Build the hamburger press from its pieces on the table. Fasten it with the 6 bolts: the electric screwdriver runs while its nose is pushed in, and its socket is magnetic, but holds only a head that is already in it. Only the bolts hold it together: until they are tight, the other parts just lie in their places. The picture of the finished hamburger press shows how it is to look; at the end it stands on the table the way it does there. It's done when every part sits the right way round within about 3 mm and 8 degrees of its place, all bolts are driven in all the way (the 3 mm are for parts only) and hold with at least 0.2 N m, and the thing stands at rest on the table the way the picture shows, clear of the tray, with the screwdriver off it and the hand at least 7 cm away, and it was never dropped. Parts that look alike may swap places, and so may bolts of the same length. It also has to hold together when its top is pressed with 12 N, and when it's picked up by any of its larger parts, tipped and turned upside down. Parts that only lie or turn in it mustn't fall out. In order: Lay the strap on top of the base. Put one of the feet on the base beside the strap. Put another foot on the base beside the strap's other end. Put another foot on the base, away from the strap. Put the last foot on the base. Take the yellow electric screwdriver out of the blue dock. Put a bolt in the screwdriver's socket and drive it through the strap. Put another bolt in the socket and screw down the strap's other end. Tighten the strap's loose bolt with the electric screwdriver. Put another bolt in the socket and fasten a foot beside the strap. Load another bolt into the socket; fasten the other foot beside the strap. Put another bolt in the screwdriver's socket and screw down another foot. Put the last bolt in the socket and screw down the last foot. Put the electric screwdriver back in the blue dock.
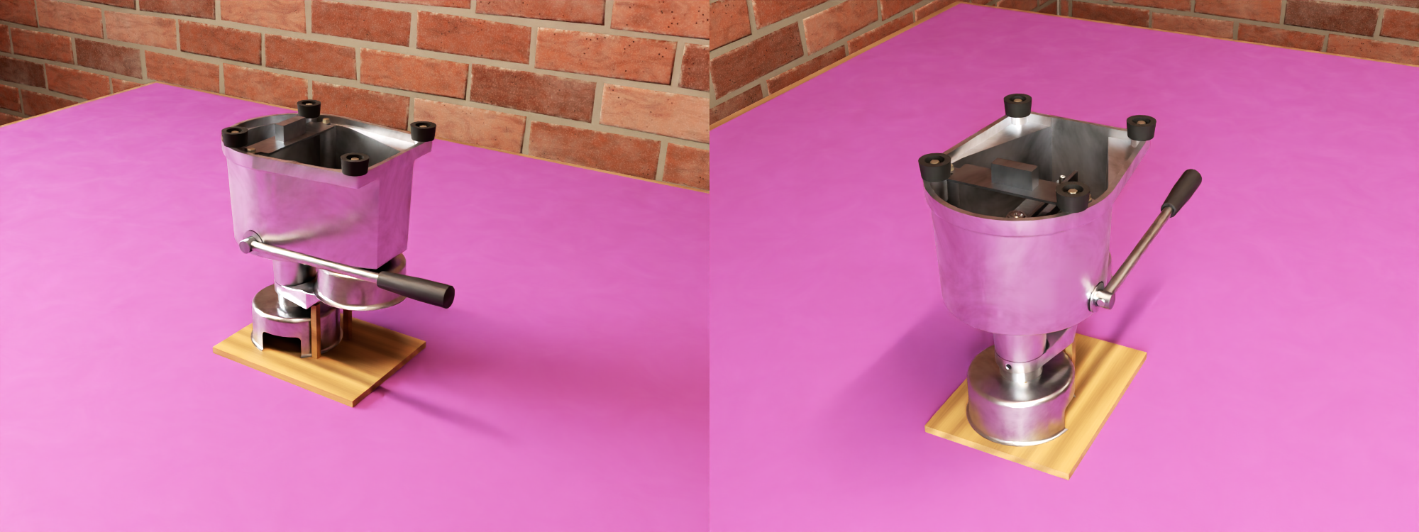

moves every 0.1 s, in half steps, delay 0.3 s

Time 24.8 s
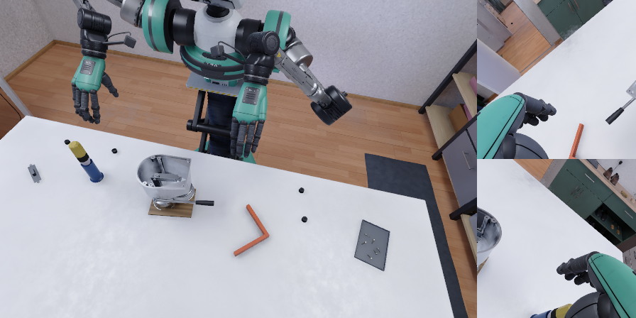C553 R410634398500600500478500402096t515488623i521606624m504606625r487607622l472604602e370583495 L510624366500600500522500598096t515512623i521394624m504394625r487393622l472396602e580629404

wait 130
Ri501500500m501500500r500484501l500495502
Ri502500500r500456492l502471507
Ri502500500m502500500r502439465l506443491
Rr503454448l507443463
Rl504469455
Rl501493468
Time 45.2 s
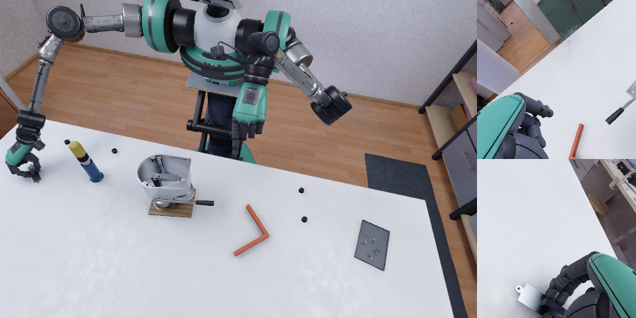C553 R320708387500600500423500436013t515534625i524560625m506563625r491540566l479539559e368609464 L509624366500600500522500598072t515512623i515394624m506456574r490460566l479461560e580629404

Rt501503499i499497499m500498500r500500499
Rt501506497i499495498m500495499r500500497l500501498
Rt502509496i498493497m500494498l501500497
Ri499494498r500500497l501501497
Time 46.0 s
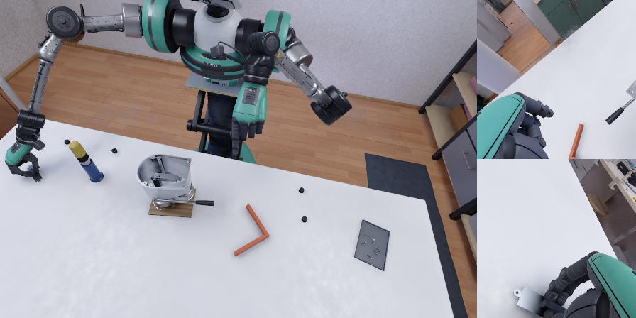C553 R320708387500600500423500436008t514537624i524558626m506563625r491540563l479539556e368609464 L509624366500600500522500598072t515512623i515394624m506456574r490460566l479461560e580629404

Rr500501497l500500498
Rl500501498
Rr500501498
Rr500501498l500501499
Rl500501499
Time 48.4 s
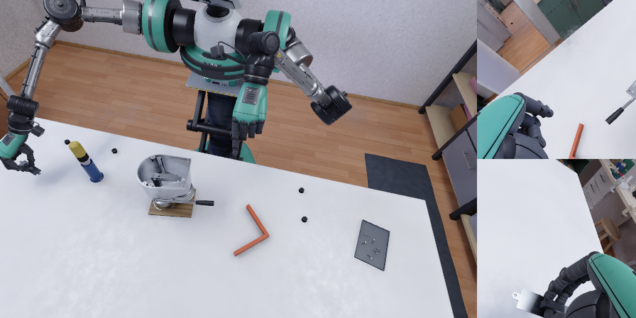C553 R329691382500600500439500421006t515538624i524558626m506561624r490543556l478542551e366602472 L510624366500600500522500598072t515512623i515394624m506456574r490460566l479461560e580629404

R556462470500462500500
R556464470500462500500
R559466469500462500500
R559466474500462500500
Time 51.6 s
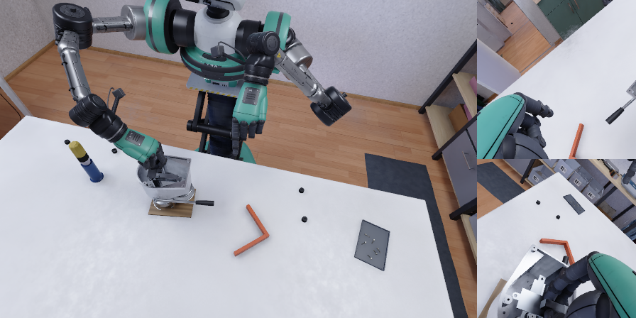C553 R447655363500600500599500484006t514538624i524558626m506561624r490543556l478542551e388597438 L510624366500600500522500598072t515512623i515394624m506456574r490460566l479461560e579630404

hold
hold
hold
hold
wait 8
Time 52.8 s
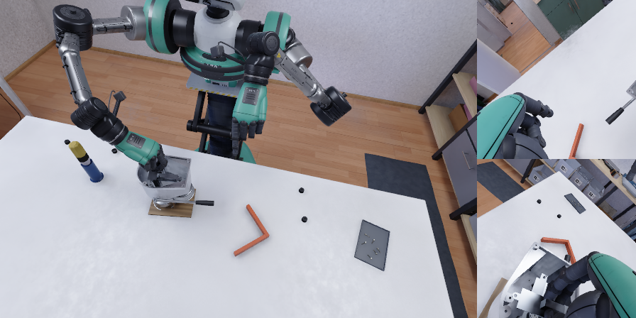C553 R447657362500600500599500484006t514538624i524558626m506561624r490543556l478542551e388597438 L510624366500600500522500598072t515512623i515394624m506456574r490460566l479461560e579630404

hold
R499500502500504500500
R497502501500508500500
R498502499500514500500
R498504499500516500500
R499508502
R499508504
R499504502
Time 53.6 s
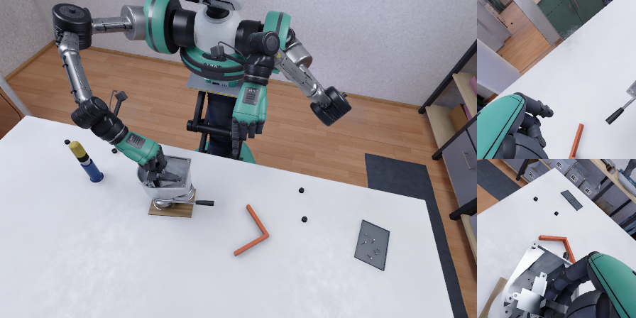C553 R446657362500600500598500479006t514538624i524558626m506561624r490543556l478542551e387597439 L509624366500600500522500598072t515512623i515394624m506456574r490460566l479461560e579630404

hold
hold
hold
hold
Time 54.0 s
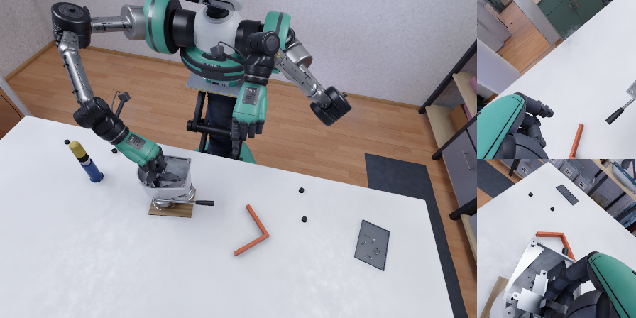C553 R446659363500600500597500475006t514538624i524558626m506561624r490543556l478542551e386597440 L509624366500600500522500598072t515512623i515394624m506456574r490460566l479461560e579630404

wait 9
R502500501
R502504501
R502506501
R501506503
R501504503
R499504502
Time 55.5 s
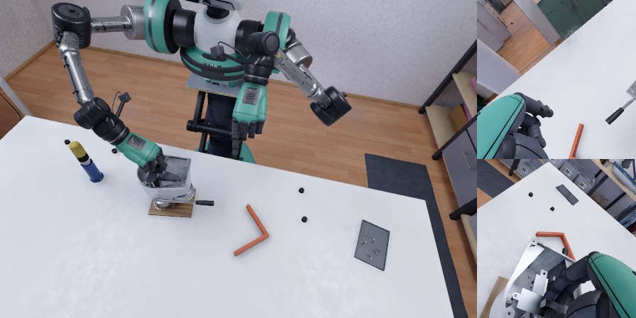C553 R446659363500600500597500475006t514538624i524558626m506561624r490543556l478542551e387597440 L510624366500600500522500598072t515512623i515394624m506456574r490460566l479461560e579630404

R498504499
R497504501
R499504502
R500504500
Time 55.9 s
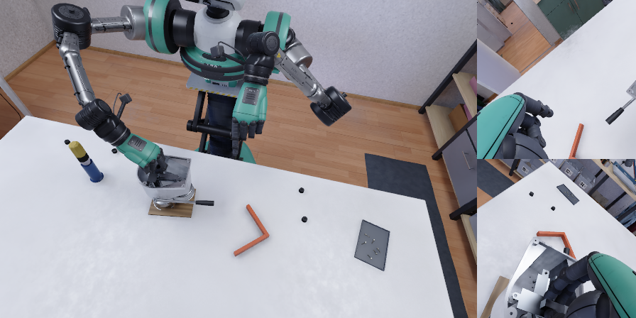C553 R446661363500600500597500475006t514538624i524558626m506561624r490543556l478542551e386597439 L510624366500600500522500598072t515512623i515394624m506456574r490460566l479461560e579630404

hold
hold
hold
hold
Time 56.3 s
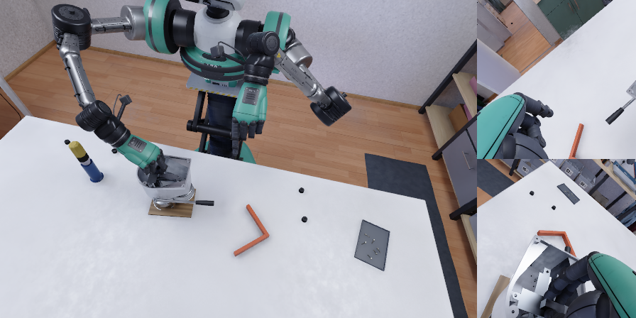C553 R446661363500600500597500475006t514538624i524558626m506561624r490543556l478542551e386598439 L509624366500600500522500598072t515512623i515394624m506456574r490460566l479461560e579630404

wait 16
R500498500500498500500
R501498498500496500500
R503498499500496500500
hold
hold
hold
hold
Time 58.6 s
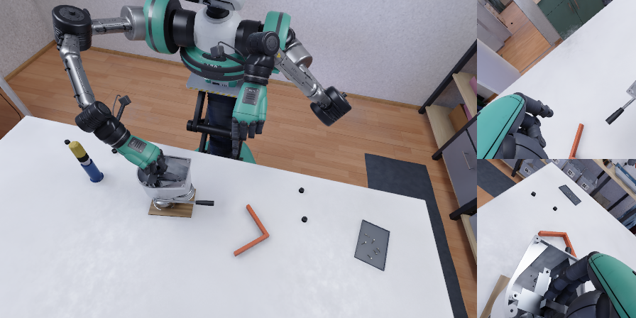C553 R446661363500600500597500477006t514538624i524558626m506561624r490543556l478542551e387598439 L509624366500600500522500598072t515512623i515394624m506456574r490460566l479461560e579630404

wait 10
R497500501500502500500
R497500501500504500500
R499500502
hold
hold
hold
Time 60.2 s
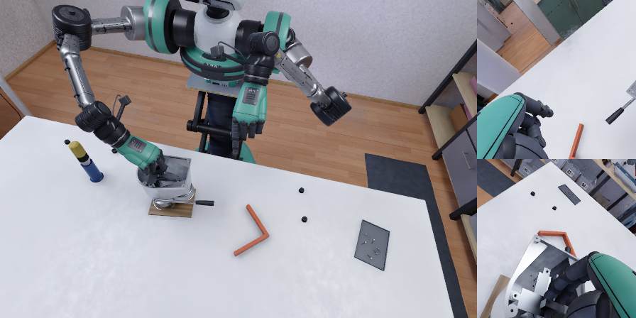C553 R446661363500600500597500476006t514538624i524558626m506561624r490543556l478542551e387598439 L510624366500600500522500598072t515512623i515394624m506456574r490460566l479461560e579630404

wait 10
Rt501505499i499497499m500499500r500500502l500499501
Rt501497500i499503499m500502500r501497503l500500503
Rt501491501i500507500m500504501r500498506l501498507
Rt501490501i500507500m500504501r500499504
Rm500504501r500500503
Rt500497500m500503501r500500502l500499502
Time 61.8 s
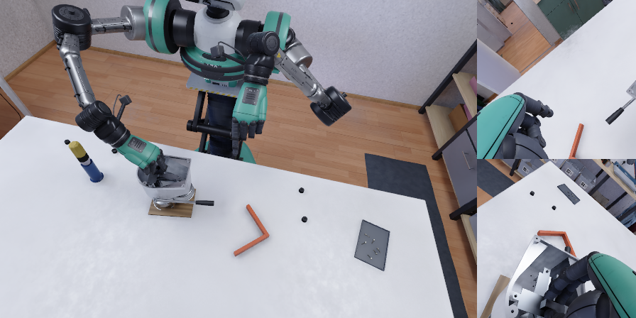C553 R446661363500600500597500475007t514538624i524558625m507561625r490542558l478541552e386598439 L510624366500600500522500598072t515512623i515394624m506456574r490460566l479461560e579630404

Rm500501500r500500502
Rr500500502l500500501
R500494500r500500502
R499484502r500500502
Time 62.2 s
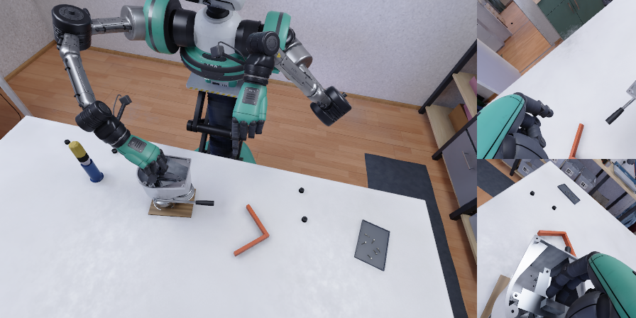C553 R446662363500600500597500475022t515528624i524565625m506566626r490540563l479539558e386598439 L510624366500600500522500598072t515512623i515394624m506456574r490460566l479461560e579630404

R499468502
R501456503
R502448501
R502446501
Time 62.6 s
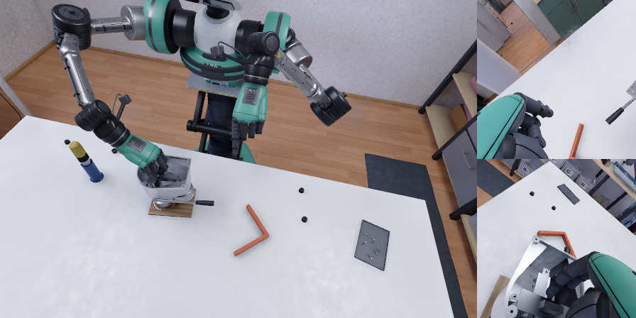C553 R446661363500600500597500475022t515528624i524565625m506566625r490540565l478539559e386597439 L509624366500600500522500598072t515512623i515394624m506456574r490460566l479461560e579630404

R500458500
R498474499
R498488499
hold
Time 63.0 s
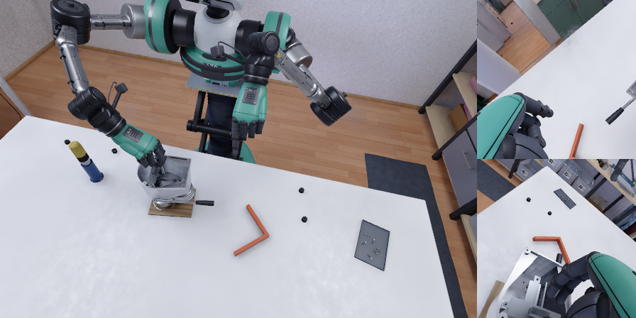C553 R446650363500600500597500475022t515528624i524565625m506566625r490540566l478539559e387594441 L510624366500600500522500598072t515512623i515394624m506456574r490460566l479461560e579630404

hold
hold
hold
Rt500499501i500502501m500499500
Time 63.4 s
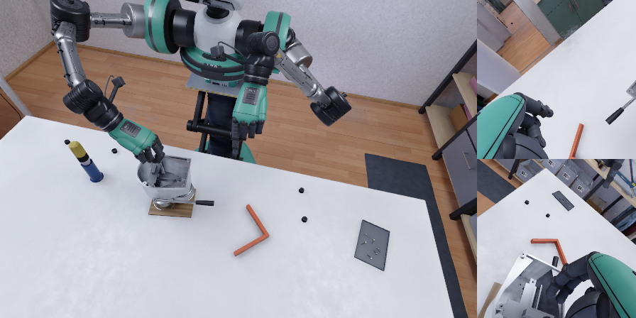C553 R446647363500600500597500475022t515528624i524565625m506566625r490540566l478539559e387592441 L510624366500600500522500598072t515512623i515394624m506456574r490460566l479461560e579630404

Rt500490502i499512503m499492494
Rt499477502i497526502m499479476
Rt500467499i494533498m500479459
Rt500470497i495527496m501489463
Ri495514496m501500477
Ri497505498m500501490
Rm500500495
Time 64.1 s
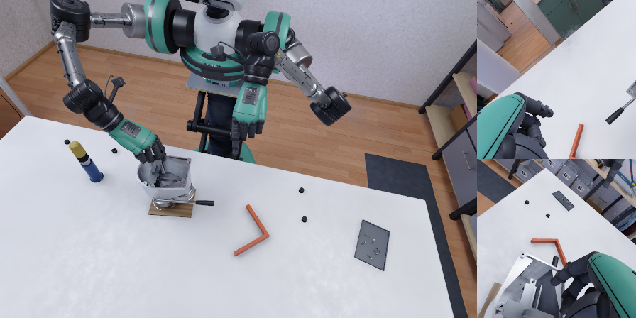C553 R446647363500600500597500475047t514506627i521591628m505545600r490540566l478539559e387592441 L510624366500600500522500598072t515512623i515394624m506456574r490460566l479461560e579630404

hold
hold
hold
hold
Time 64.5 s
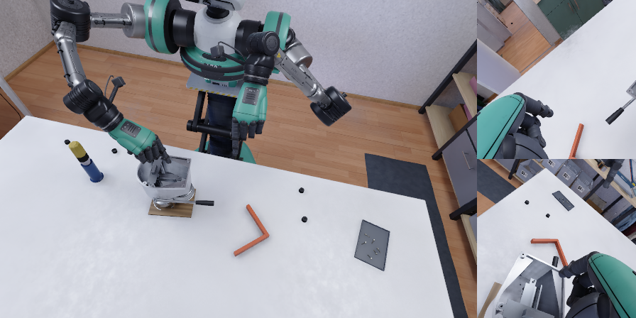C553 R446647363500600500597500475070t515488623i516603625m506544576r490540566l478539559e387592441 L510624366500600500522500598072t515512623i515394624m506456574r490460566l479461560e579630404

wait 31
Rt500504501i499499500
R494498504t500511501i499494501
R486498509500504500500t500515501i499489501
R469498518500508500500t500513497i500491500
R451500526500512500500t500511490i500494498
R432500538500516500500t501512483i500493490
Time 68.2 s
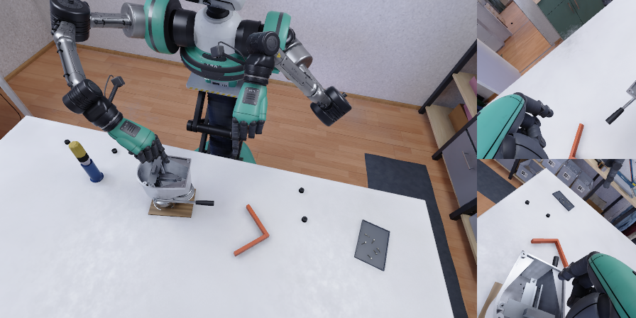C553 R445647363500600500597500475060t515496624i515597626m506544575r490540566l478539559e387592441 L510624366500600500522500598072t515512623i515394624m506456574r490460566l479461560e579630404

R416500545500522500500t501509486i501489483
R408500550500522500500t501510491i501490484
R405500551500522500500t501510497i502490491
R407502552500524500500t500504499i501491498
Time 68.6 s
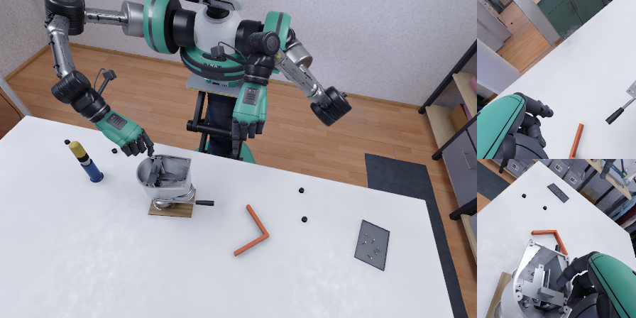C553 R434647370500600500594500465036t516513612i515584620m506544575r490540566l478539559e380592450 L510624366500600500522500598072t515512623i515394624m506456574r490460566l479461560e579630404

R407508552502524501500t500503500i500496500
R410514551502522501500i500497500
R410518549502522501500
R408522548502522501500
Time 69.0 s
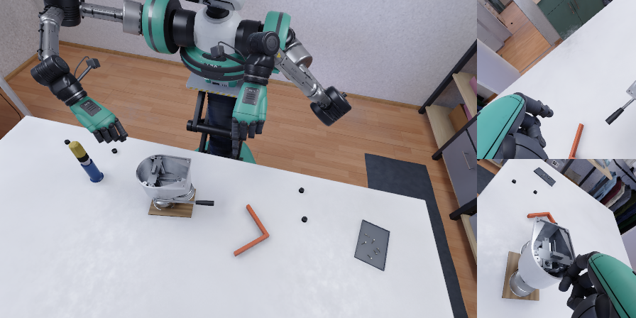C553 R415647380500600499586499450020t517522606i517571608m506544575r490540566l478539559e369595468 L509624366500600500522500598072t515512623i515394624m506456574r490460566l479461560e579630404

R407528548502522501500t500501499i500497499m500500499
R408534550500522500500t500505498i501493497m500500497r500500498l501500498
R411540553502522501500t501510497i502490496m500500497r500500497
R413542554502522501500t500499501i499502501m500500501r500500501l500500501
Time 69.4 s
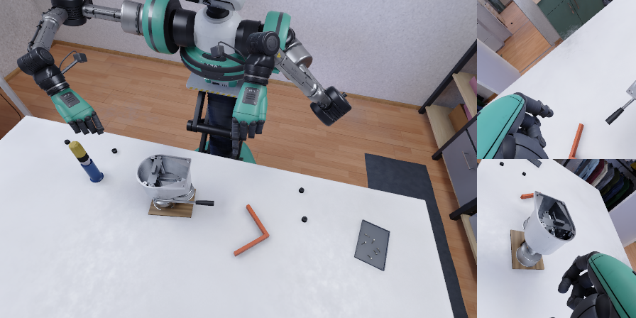C553 R398651390500600500578500438018t517523606i517570608m506544575r490540566l478539559e364604485 L510624366500600500522500598072t515512623i515394624m506456574r490460566l479461560e579630404

R412544550501520503500r500500502
R414550544501520503500
R418558539502520501500
R423560539502520501500i500501500e512530537
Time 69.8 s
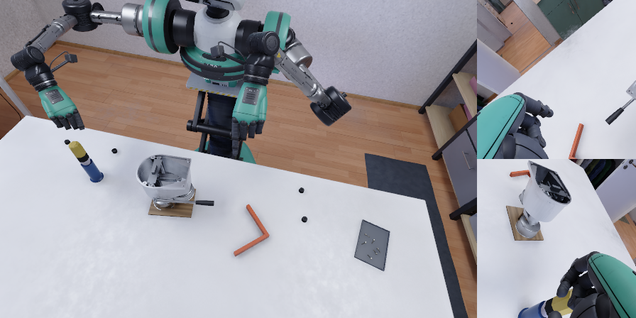C553 R377660402501600500566499425011t517528605i518565606m506543573r490540565l479539559e363616499 L509624366500600500522500598072t515512623i515394624m506456574r490460566l479461560e579630404

R429560539499518502500
R429560539499518502500
R427564540500520500500
R425564540502520501500e508512518
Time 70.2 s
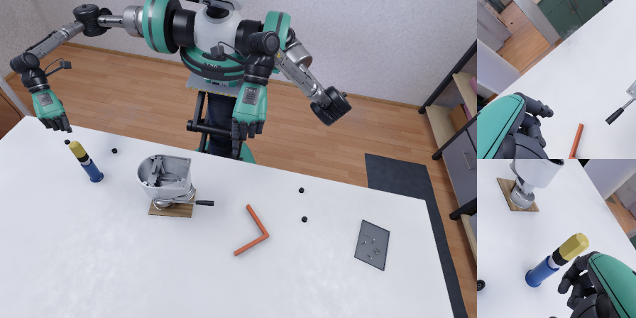C553 R362670409501600500556500417017t517524606i517569608m506543574r490540566l478539560e365625508 L509624366500600500522500598072t515512623i515394624m506456574r490460566l479461560e579630404

R427566540502518501500
R428564541499518502500
R432562542499518502500
R444558534499514502500
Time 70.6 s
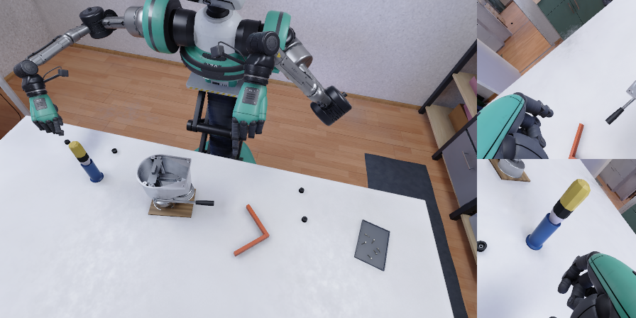C553 R345685419501600500542500409017t517524606i517569608m506544574r490540566l478539560e367630514 L509624366500600500522500598072t515512623i515394624m506456574r490460566l479461560e579630404

R458556520499510502500e495498490
R477546508500506500500
R493534502
R501518498
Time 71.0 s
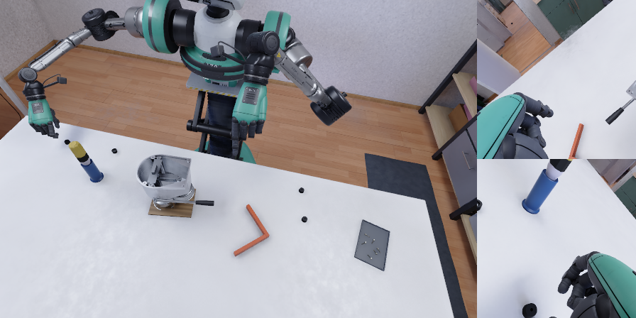C553 R332698427500600500532500405017t517524606i517569608m506544574r490540566l478539560e368633515 L509624366500600500522500598072t515512623i515394624m506456574r490460566l479461560e579630404

hold
hold
R500498500
hold
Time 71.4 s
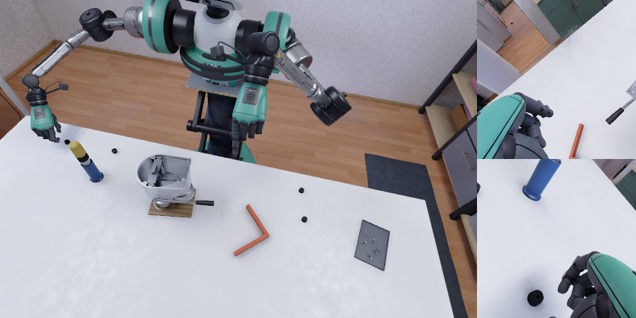C553 R330705427501600500530500405017t517524606i517569608m506544574r490540566l478539560e367632512 L509624366500600500522500598072t515512623i515394624m506456574r490460566l479461560e579630404

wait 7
R504504500
R509508499
R516518498
R521526495
R518530492
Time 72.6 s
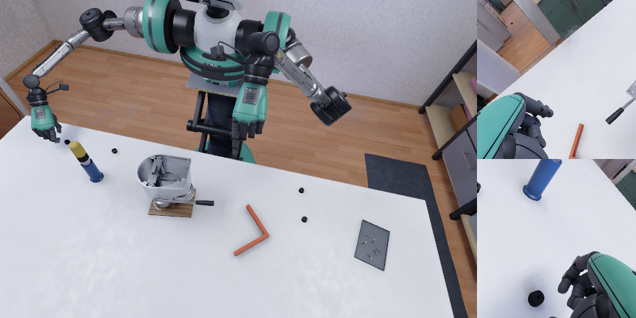C553 R331705427500600500530500405017t517524606i517569608m506544574r490540566l478539560e367632513 L509624366500600500522500598072t515512623i515394624m506456574r490460566l479461560e579630404

R512526492
R506520496
R503514499e498494495
R499508502
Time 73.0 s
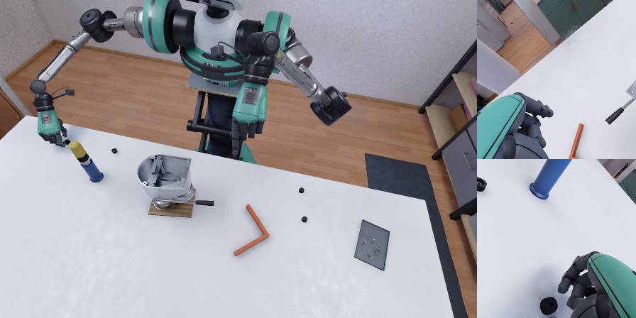C553 R334711426500600500530500405017t517524606i517569608m506544574r490540566l478539560e367633512 L510624366500600500522500598072t515512623i515394624m506456574r490460566l479461560e579630404

hold
R500500500
Rt500502500i500498500
Rt501505500i501495500
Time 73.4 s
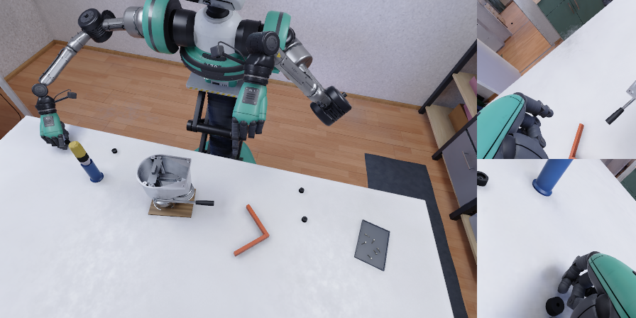C553 R334713425500600500530500405017t517524606i517569608m506544574r490540566l478539560e367632511 L509624366500600500522500598072t515512623i515394624m506456574r490460566l479461560e579630404

hold
Ri501495500
Rt500502500i500495500
Ri500495500
Rt500502500i500495500
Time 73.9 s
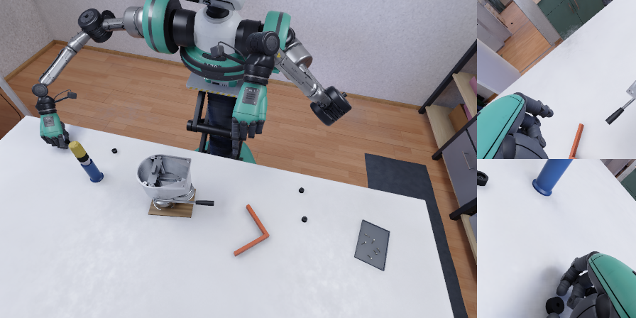C553 R335713425500600500530500405011t517528606i518565608m506544574r490540566l478539560e367632511 L509624366500600500522500598072t515512623i515394624m506456574r490460566l479461560e579630404

Rt500499500i500499500
Rt500502498i500498498m500500499r500500499l500500499
Rt501504498i501496497m500500497r500500497l501500497
Rt501506497i501495497
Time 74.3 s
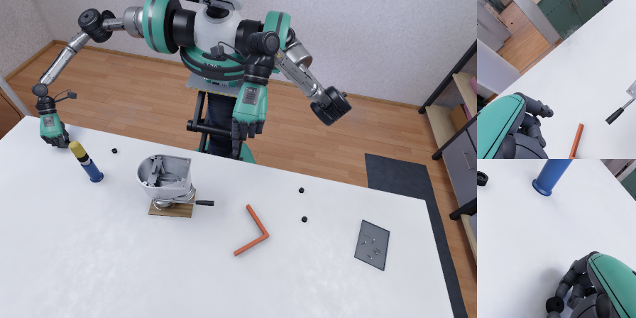C553 R335713425500600500530500405007t517530607i518561608m506543574r490540566l478539560e367632511 L510624366500600500522500598072t515512623i515394624m506456574r490460566l479461560e579630404

Rt500504498m500500497r500500497l501501497
Rt500505498i501493497m500500497r500500497l501500498
Rm500500497l500500498
Rm500500497r500500497l500500498
